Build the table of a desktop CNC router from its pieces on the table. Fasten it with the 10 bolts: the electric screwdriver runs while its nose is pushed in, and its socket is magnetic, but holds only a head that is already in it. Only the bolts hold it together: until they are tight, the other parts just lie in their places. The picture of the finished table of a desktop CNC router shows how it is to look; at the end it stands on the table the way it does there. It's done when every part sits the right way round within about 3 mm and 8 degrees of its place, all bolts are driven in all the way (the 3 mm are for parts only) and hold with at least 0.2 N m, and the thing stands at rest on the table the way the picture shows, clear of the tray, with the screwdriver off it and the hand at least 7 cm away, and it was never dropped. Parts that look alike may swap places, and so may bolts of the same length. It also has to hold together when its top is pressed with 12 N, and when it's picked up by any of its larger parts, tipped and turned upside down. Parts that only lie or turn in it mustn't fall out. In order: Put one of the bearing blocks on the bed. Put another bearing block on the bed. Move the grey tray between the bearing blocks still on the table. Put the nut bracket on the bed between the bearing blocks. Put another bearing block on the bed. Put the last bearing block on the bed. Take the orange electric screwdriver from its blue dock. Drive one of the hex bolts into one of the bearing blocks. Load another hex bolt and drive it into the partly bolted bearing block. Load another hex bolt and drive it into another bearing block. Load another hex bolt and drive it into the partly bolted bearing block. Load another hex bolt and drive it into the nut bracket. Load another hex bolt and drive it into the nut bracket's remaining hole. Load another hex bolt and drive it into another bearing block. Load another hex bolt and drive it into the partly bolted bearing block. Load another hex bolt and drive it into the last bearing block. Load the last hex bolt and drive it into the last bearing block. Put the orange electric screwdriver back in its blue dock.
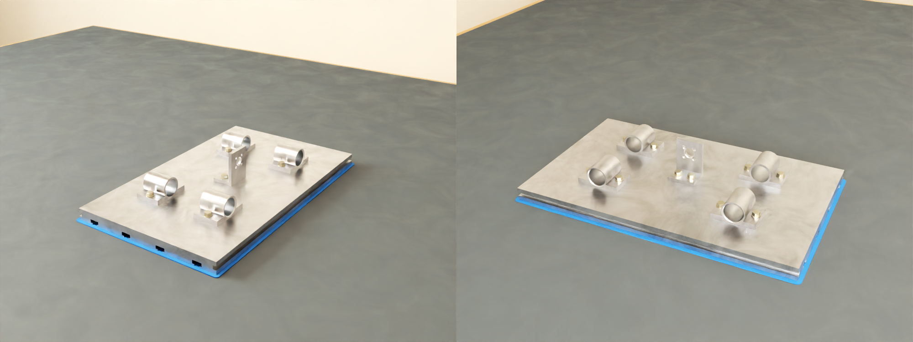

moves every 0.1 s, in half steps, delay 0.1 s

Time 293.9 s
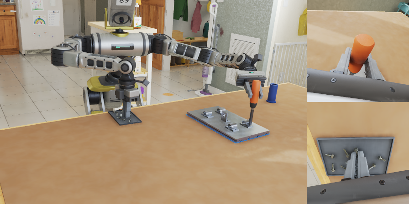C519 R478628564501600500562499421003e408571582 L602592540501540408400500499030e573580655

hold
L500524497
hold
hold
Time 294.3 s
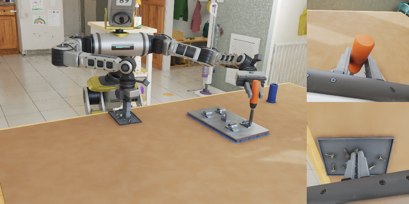C519 R478628564500600500562500422003e408571582 L602592539501540408400500499030e573580655

R502500499
R502496499
R502490499
R500482500 L499522496
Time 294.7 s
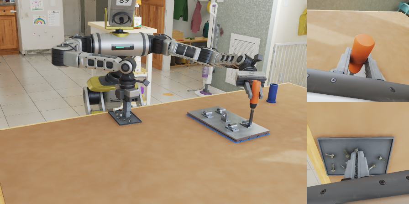C519 R478628564500600500562500422003e408571582 L602592539501540408400500499030e573580655

R500478500
R502482499
R502490499
R502496499 L499522498
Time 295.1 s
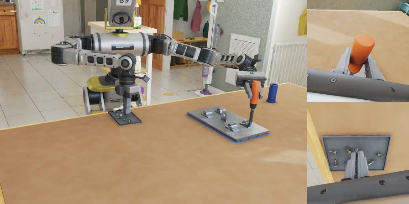C519 R477624564500600500562500422003e408569582 L602593539501541409400500499030e572580655

hold
hold
L499522498
hold
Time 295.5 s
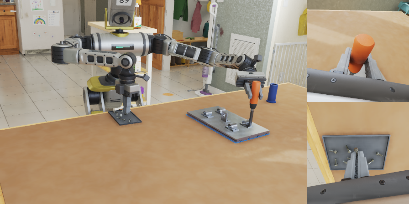C519 R478623564500600500562500422003e408568582 L602593539501540409400500499030e573580655

hold
hold
hold
hold
